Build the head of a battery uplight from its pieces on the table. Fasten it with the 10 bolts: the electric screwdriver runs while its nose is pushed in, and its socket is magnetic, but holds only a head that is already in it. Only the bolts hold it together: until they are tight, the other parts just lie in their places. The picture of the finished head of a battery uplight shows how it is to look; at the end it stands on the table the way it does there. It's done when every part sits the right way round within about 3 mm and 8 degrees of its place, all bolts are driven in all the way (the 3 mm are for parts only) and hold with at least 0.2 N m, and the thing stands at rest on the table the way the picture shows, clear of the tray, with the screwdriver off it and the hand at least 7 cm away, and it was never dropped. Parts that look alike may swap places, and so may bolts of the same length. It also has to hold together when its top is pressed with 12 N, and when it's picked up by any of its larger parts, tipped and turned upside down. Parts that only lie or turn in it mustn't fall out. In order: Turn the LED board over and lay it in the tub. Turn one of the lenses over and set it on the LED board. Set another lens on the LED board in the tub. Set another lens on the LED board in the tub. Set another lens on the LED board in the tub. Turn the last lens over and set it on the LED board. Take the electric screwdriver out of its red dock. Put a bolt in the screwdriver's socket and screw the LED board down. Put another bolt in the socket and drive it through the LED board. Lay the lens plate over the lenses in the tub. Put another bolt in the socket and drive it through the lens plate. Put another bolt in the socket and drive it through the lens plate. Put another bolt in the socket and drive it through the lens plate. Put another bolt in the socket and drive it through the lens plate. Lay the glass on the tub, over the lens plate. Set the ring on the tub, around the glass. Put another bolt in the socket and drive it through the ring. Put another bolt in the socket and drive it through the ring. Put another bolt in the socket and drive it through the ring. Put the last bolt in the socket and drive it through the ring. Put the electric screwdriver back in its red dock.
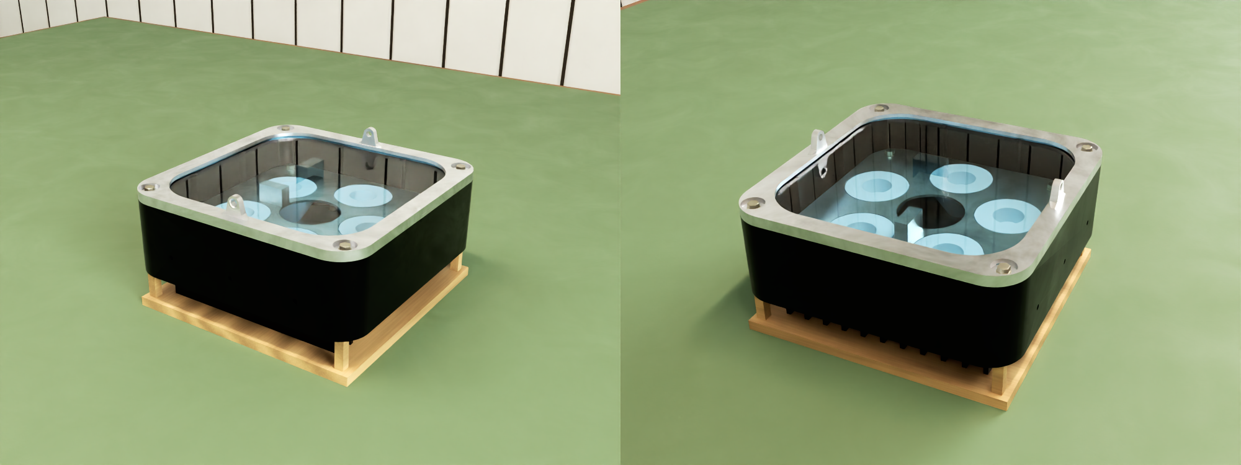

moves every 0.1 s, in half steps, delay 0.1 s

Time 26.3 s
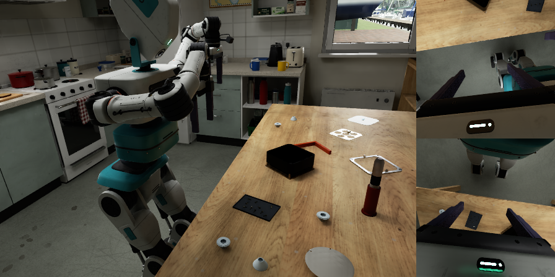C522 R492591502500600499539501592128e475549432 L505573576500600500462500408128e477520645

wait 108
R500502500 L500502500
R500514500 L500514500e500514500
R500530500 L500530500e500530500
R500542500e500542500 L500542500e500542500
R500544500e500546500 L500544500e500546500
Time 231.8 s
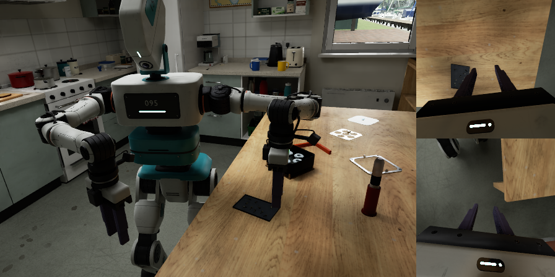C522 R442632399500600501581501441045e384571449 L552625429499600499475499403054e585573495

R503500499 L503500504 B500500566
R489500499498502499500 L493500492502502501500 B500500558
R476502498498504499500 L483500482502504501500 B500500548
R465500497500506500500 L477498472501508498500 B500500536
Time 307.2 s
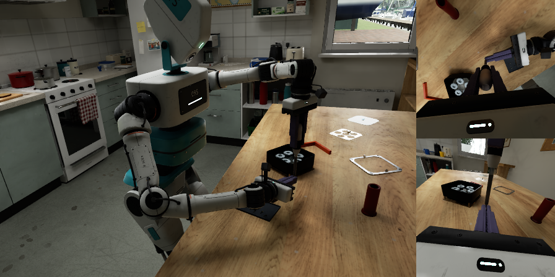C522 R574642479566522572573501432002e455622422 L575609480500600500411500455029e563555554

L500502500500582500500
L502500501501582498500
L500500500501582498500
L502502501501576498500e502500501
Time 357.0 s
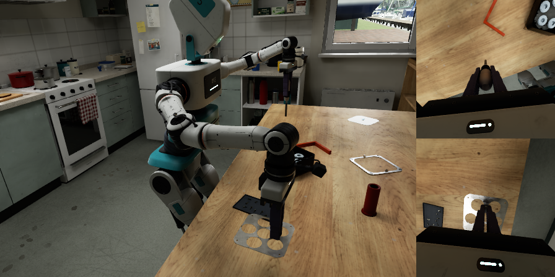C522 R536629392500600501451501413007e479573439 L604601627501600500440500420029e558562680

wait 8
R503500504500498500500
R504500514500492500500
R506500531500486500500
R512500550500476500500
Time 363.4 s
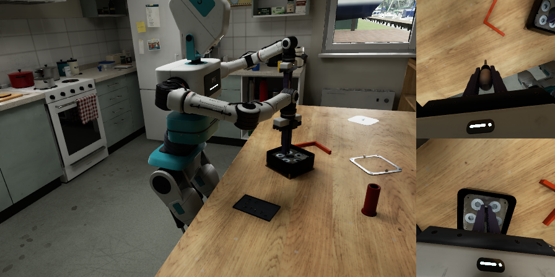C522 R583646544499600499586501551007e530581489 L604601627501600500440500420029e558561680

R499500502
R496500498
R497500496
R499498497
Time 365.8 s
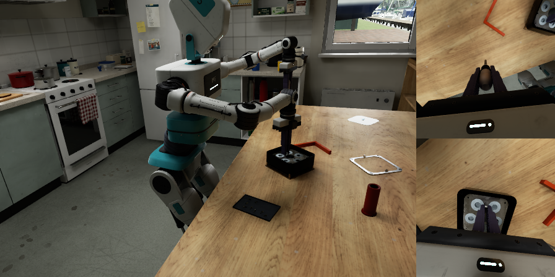C522 R583646544499600499586501551007e530581489 L604601627501600500440500420029e558561680

hold
hold
R500502500
R502504501
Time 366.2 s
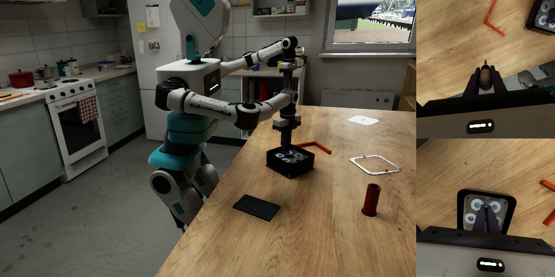C522 R583646544499600499586501551007e530581489 L604601627501600500440500420029e558561680

hold
hold
hold
hold
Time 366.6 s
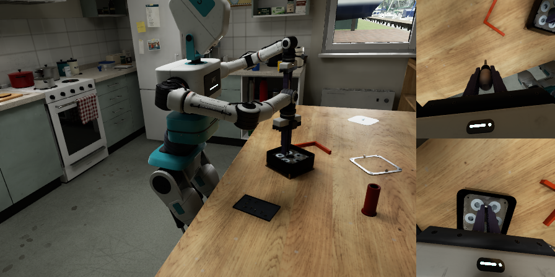C522 R583646544499600498586502551007e531581490 L604601627501600500440500420029e558561680

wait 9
R500502500502500501515
R500502500502500501508
hold
hold
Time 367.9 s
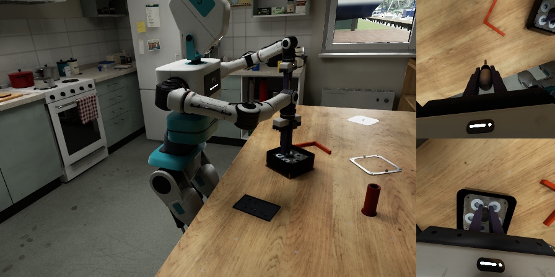C522 R583646544499600499586502551021e531582490 L604601627501600500440500420029e558561680

hold
hold
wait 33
R500498500
R500492500
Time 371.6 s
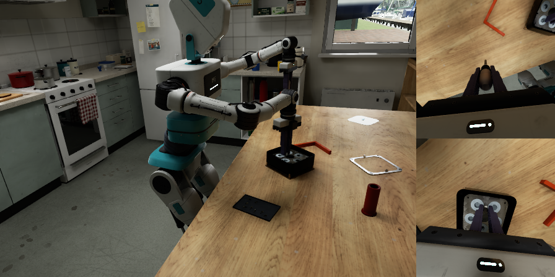C522 R583646544499600499586502551015e530582490 L604601627501600500440500420029e558561680

R500478500
R500466500
R497454494500502500500
R492448485500506500500
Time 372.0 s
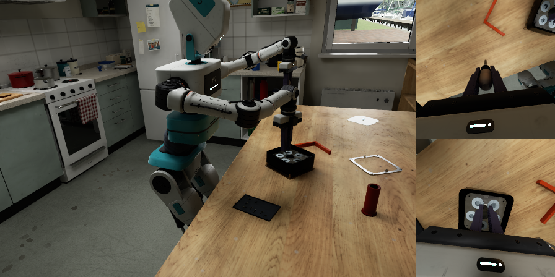C522 R583639544499600499586501551015e531578489 L604601627501600500440500420029e558561680

R481452472500514500500
R468464458500520500500
R458478439500526500500
R450488423499530502503e458510425
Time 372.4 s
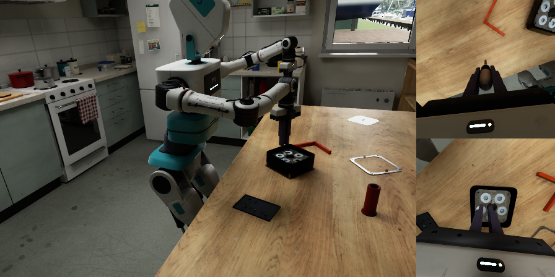C522 R577631534500600499593500538015e527575478 L604601627500600500440500420029e558561680

R445498416499532502500
R447504417501532503500
R447510417501534503500
R450518416499534502493
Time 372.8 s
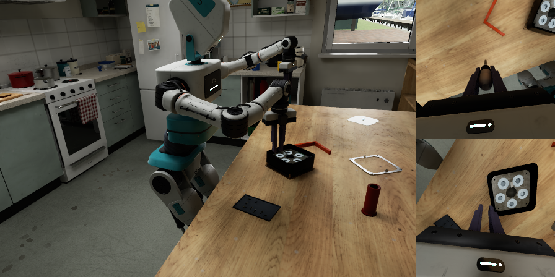C522 R565631516499600500599501513018e514578461 L604601627501600500440500420029e558562680

R450524416499534502500
R447526417499532502492
R446530419499532502500
R446530419500534500500
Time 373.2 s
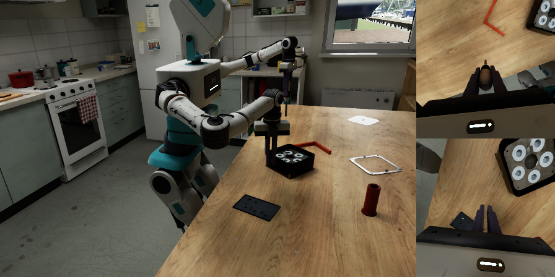C522 R554637497499600500599501488009e497581448 L604601627500600500440500420029e558562680

R447530421500534500500
R447528421499532502500
R448530420499532502500
R448532415500534500503
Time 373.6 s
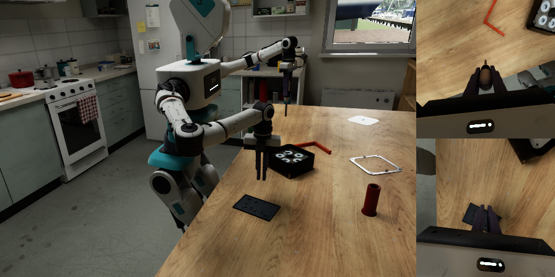C522 R542644479499600500593501463009e477581440 L604601627500600500440500420029e558562680

R451532419500532500503
R451530426500530500503
R460528440499524502503
R470526454499518502495
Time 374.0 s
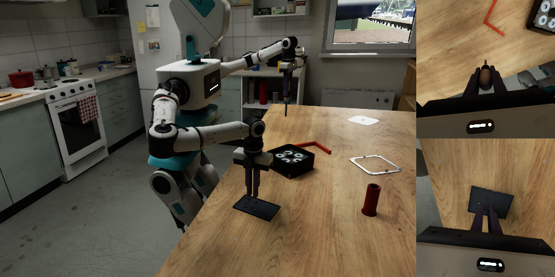C522 R531650463499600501582501443012e461579437 L604601627501600500440500420029e558562680

R481522472500512500500
R490516485500506500500
R497510494
hold
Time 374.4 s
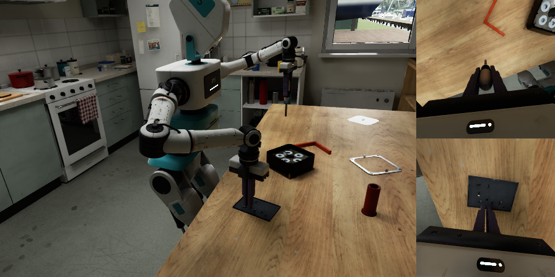C522 R529654459499600501579501439005e457579437 L604601627501600500440500420029e558562680

hold
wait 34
R501504503
R503510506
R505518507500498500500
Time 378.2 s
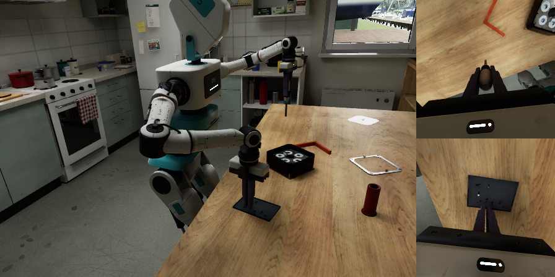C522 R529655459499600501579501439005e458579437 L604601627501600500440500420029e558562680

R507522508
R506520506498498499500
R504516502
R502512501
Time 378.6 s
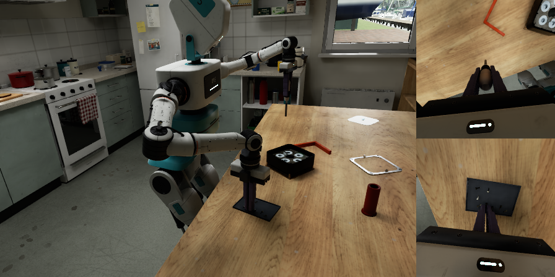C522 R530659461499600500580501440005e460581438 L604601627501600500440500420029e558562680

R500508500
R500504500
hold
hold
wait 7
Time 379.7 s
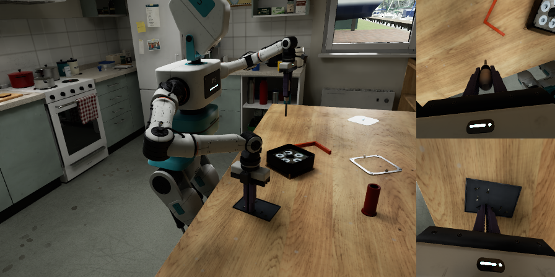C522 R530660461499600500580501440005e460581438 L604601627501600500440500420029e558562680

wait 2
R500504500500500500495 L498498495
L494496486
R500502500 L488492471
R500496500 L481488451
R502488501504500497500 L473486433e522480471
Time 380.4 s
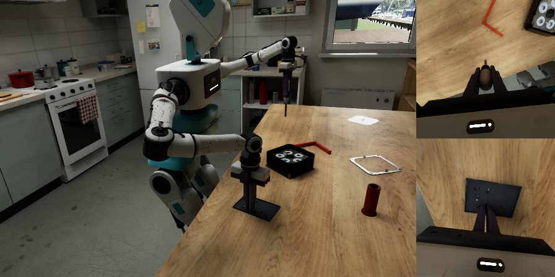C522 R530660461499600500580501440002e460581438 L602600622501600500440500420029e561561678

R506476510507500495500e490488497 L464484415e526464464
R514466525515500490500 L460482406e529458454
R523460546523500483500 L461484404e528456447
R528458565533500477500 L463484405
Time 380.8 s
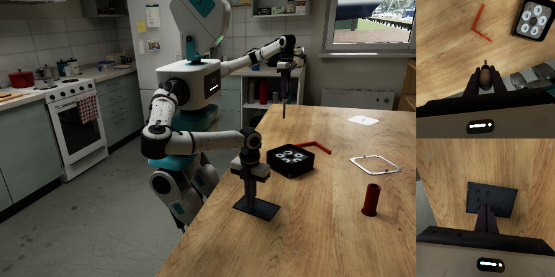C522 R532654465505600508580501440002e456579437 L594597603501600501440501420029e567552667

R534456580541500470500 L464480406
R539456592549500465500 L464480406e526464430
R542452595549500463500 L463482405e518452428
R543450593549500463500 L461482404
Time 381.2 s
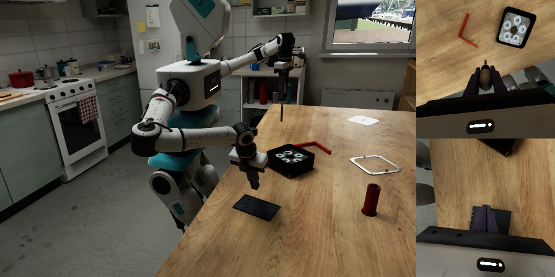C522 R540645483527588538580501441002e449576438 L586593582500600501440501420029e573544651

R542450591549500463500 L459484403e513470416
R540448590549500463500 L459482403
R539446587549500463500 L459482403
R538448582549500465500 L459482403497500501500e497476410
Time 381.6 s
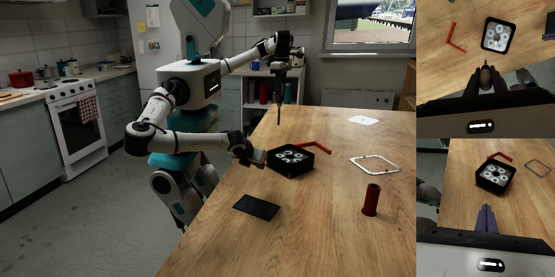C522 R549634502547559566581501441002e447579438 L577589561500600501440501420029e575538631

R532454572541502470500 L459482403
R524462556534502475500 L461482404
R518472539525500484500 L461482404
R511482522515500490500 L462482407e471482411
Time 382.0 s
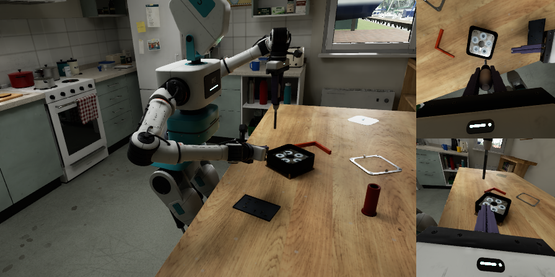C522 R555625516556527578581502441002e449589440 L568586540500600500440500420029e572534610

R503492511 L464486415
L469490427
L477496442
R500500500 L484500462
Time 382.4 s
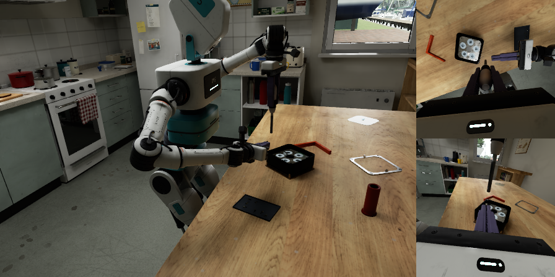C522 R556624518557522579581501441002e449590441 L560583522500600500440500420029e565532594

L492502482
L498502495
hold
L500500500
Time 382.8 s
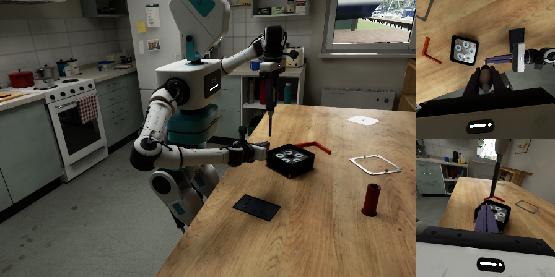C522 R556624518557522579581501441002e449590441 L559584518500600500440500420029e564533592

hold
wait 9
L499502502
L494512503
L490522506
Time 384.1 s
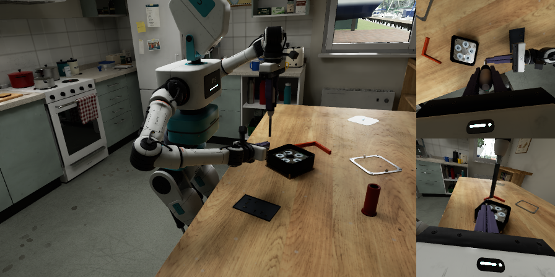C522 R556624518557522579581501441002e449590441 L558585518500600500440500420029e564533592

L489524508e506504510
L492520507
L496512503
L499506502
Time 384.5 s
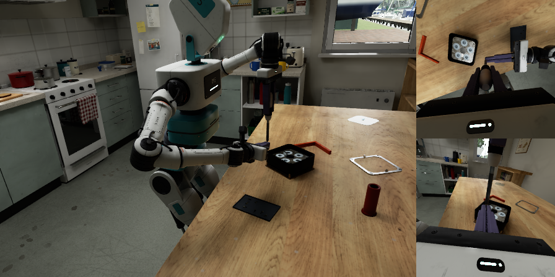C522 R556624518557522579581501441002e449590441 L557590519500600499440500420029e566534593

L502504501
R500498500501500498500 L502504501500510500500
L500504500502542501500
L500504500501570498500
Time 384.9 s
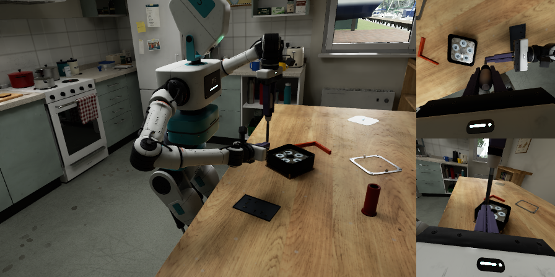C522 R556624518557522579581501441002e449591441 L557590519499600499430499429029e566536593

L500502500501580498500e504510497
L500500500500582500500
L500502500501582498500
L499502502501582498500
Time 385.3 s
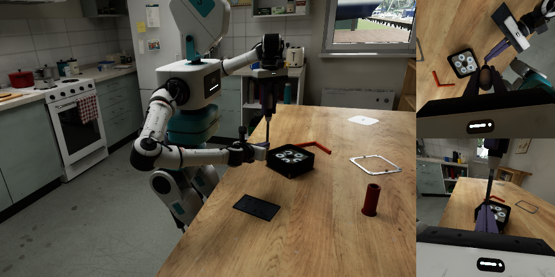C522 R556624518557522579581501441001e449591441 L556591519499600500401499483029e567539593

L500500500500582500500e503508499
L502502501500572500500
L500506500501540498500
R499498502503500499500 L500510500501512498500
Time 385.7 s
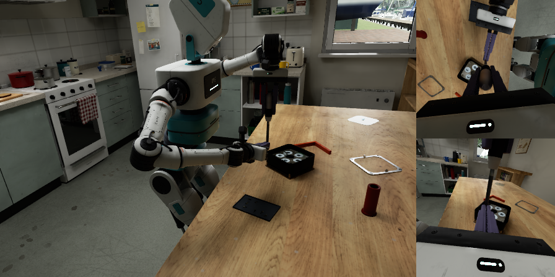C522 R556624518557522579581501441001e449590441 L556591519499600500405499531029e568541592

R501496503507500495500 L499512502
R501496503512500491500 L502512501
R502494501515500490500
R502494501516500488500e498528512 L500506500
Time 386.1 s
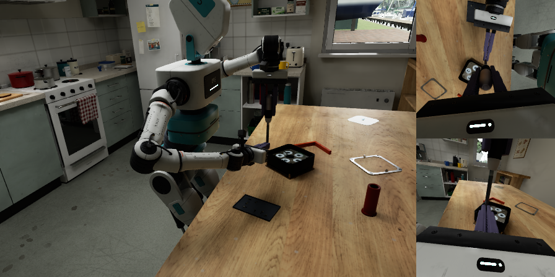C522 R556625518558514580581502441001e448595443 L556592519499600500405499532029e568541592

R501494503516498488500 L498504499
R501494503513500489500 L498502499
hold
hold
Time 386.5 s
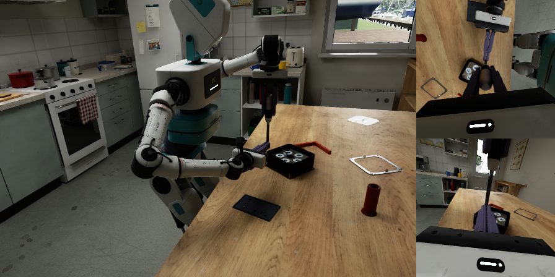C522 R556624519559504581581501441001e447600445 L556592519500600500405500532029e568541592

R500496500
hold
hold
hold
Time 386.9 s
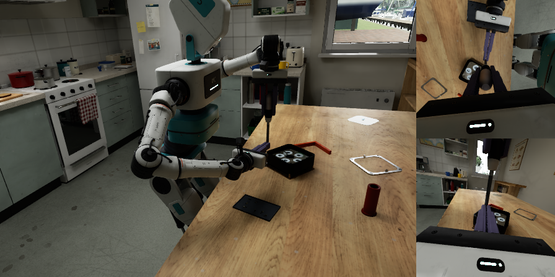C522 R556624519559504581581501441002e447600445 L556592519500600500405500532029e568541592

hold
R499496502503498499514
R499496502503498499510 L499504502
L500502500
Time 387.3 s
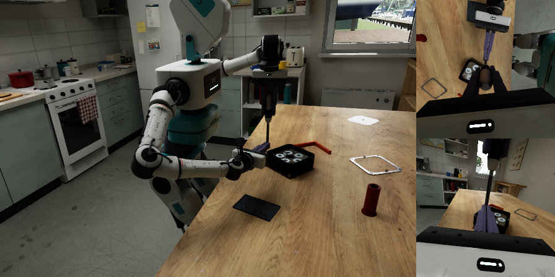C522 R556624519558504581581501442007e447600445 L556591519500600500405500532029e568541592

hold
hold
L500496500
L498490499
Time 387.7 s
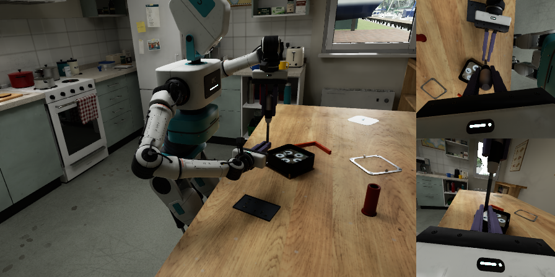C522 R556624519558503581581501442012e447600445 L556592519500600500405500532029e568541592

L500484500
L499478502
L499474502e492482502
L500472500e489472503
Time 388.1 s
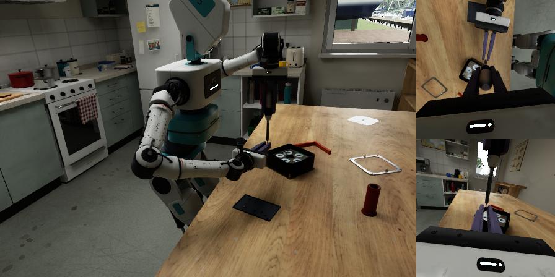C522 R556624519558503581581501442012e447600445 L556588519500600500405500532029e567539592

L501472498
L499476497e490476501
L500484500
L502490501
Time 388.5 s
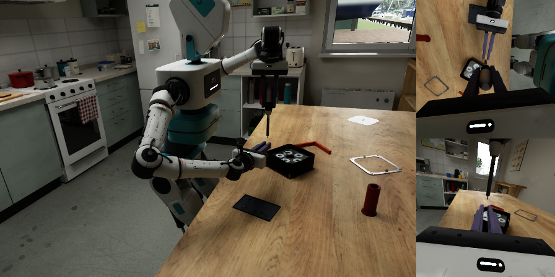C522 R556624519558503581581501442012e447600445 L556583519500600500405500532029e565534592

hold
hold
hold
hold
L500498500
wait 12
R499502497496500498500 L504500500500498500500
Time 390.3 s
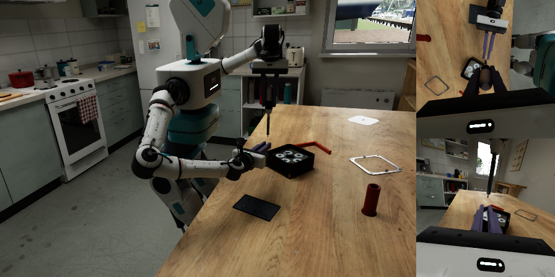C522 R556624519558503581581501442012e447600445 L556583519500600500405500532029e565534592

R498506492488500496500 L514506503500490500500
R492510485477498492500 L532514508500478500500
R488516475463494489500 L550522513500466500500
R485524465449492484503 L567528518500456500500
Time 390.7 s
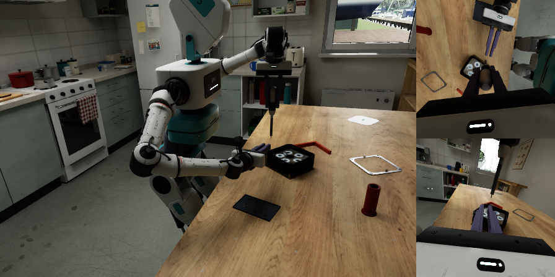C522 R555626515557514581582487444012e446595443 L563586521500600500401500516029e567535594

R481528456439488478500 L582534521500446500500e517514527
R478530452434482478500 L591538524500440500500
R477530449433476480500 L594538523498440499500
R476532448433472482503 L594540523499440497500
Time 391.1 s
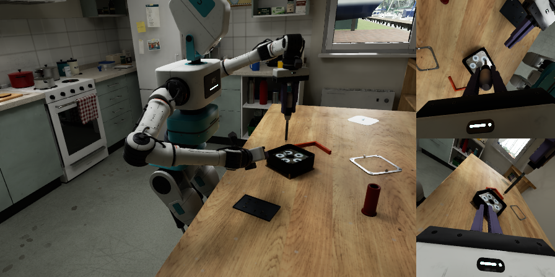C522 R550632505552543574582451471015e444584440 L582594526499600500404499473029e571540600

R475532450434470483495 L592540523501440498500
R475530450438466485494 L584542520500440500500
R476530448439460487500 L575548517501444498500e505522498
R477530446439456490500 L559550513501452498500
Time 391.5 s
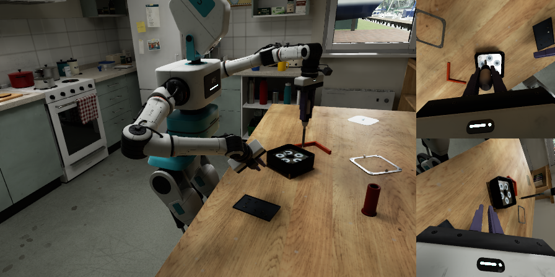C522 R545638494541570559576439520014e444579439 L602605530499600500426499433029e573546600

R477528446442454494500 L537544507499464497500
R475526446446450496500 L519536503498478499500
R473524445448448499500 L506522501500488500500
R472526442450446505500 L500512500
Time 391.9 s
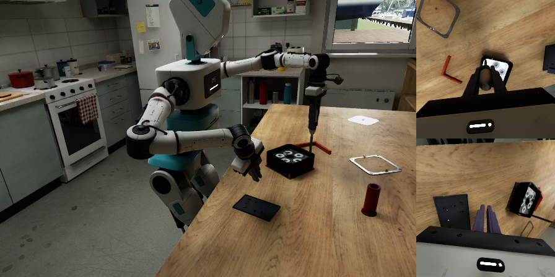C522 R539643483526589537557455569008e449580438 L607613532500600500440500420029e574550600

R471526444452444508500
R472526446456442510503
R471526448459444512503
R475524453467452512503
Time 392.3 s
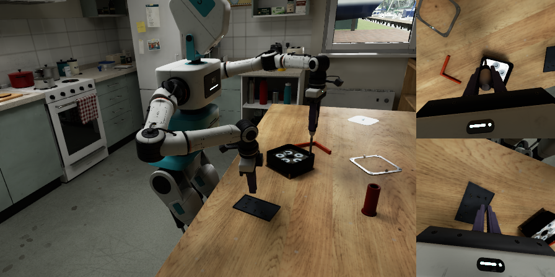C522 R533649471508599512522486597008e456583438 L607613532500600500440500420029e574550600

R481522465475462512503
R487520477484474509497
R495516488490486506500
R497512496
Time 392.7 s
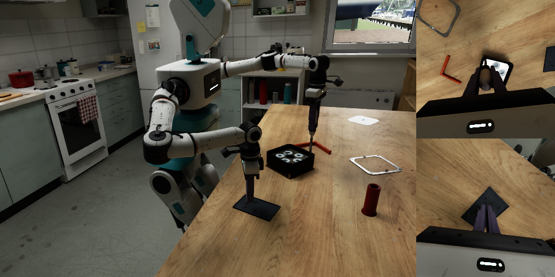C522 R530654466500600500501500600005e459585439 L607613531500600500440500420029e574550600

hold
hold
hold
hold
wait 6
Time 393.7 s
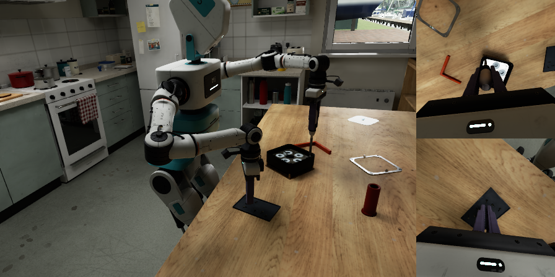C522 R530654466500600499501501600005e460585439 L607613531500600500440500420029e574550600

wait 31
R497504501 L496502503
R495508502 L490506506
R495514502500502500500 L490508506
R493520501500504500500 L494508503
R493522501 L499510502
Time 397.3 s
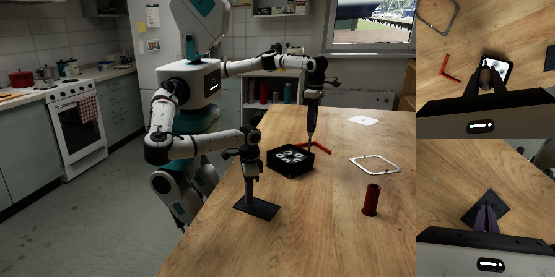C522 R530657466500600499502501600005e459586439 L605615532500600500440500420029e575551602

R497518501 L500508500
R500512500 L500508500
R500508500 L501508498
R500506500 L500506500
